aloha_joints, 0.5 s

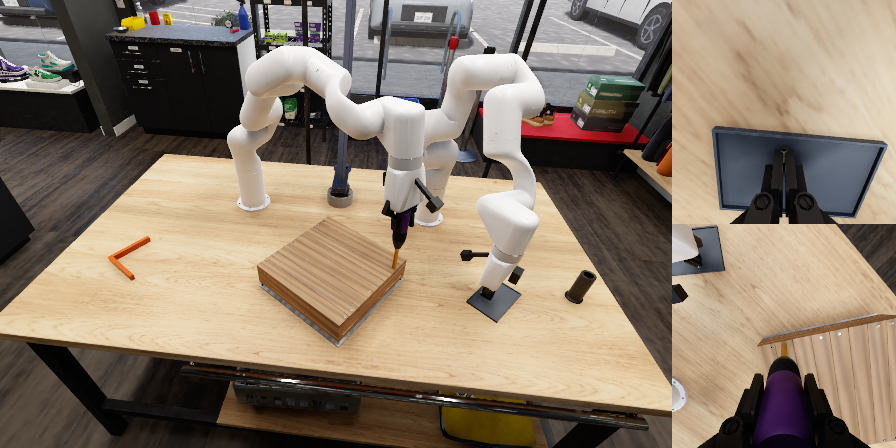R joints 69 30 -20 74 10 70 6, 437 193 266, 10 10 -99, 69 -73 -1, 36. L joints -23 9 1 144 0 27 -147, 427 475 28, -1 0 -100, -81 58 0, 2. Camera 1147 87 807, -78 -7 -63, -11 99 3
[-0.400, 0.164, 0.022, 2.519, -0.004, 0.465, -2.565, 0.02, 1.203, 0.516, -0.355, 1.299, 0.167, 1.219, 0.098, 0.40]

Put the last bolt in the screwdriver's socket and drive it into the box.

[-0.409, 0.167, 0.049, 2.309, 0.225, 0.975, -2.436, 0.00, 1.205, 0.517, -0.354, 1.316, 0.165, 1.212, 0.100, 0.00]
